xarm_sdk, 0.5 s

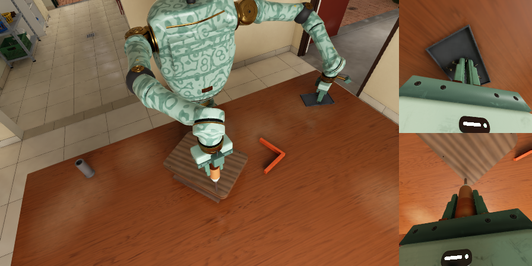R 643 -180 248, 0 0 -100, -6 100 0, 34. L 361 558 15, 0 0 -100, 52 -85 0, 7. Base. Camera 988 -295 840, -64 17 -75, 37 92 -11
right.set_servo_cartesian([643.2, -179.8, 248.2, -179.8, 0.0, -176.3])
right.set_gripper_position(263)
left.set_servo_cartesian([361.2, 557.8, 15.0, 179.9, -0.2, 31.5])
left.set_gripper_position(52)
base.move(0.0, 0.0, 0.0)

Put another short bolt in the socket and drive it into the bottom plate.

right.set_servo_cartesian([643.0, -179.2, 242.5, -179.8, 0.0, -176.4])
right.set_gripper_position(189)
left.set_servo_cartesian([360.6, 558.1, 13.6, 179.9, -0.2, 31.5])
left.set_gripper_position(65)
base.move(0.0, 0.1, 0.0)
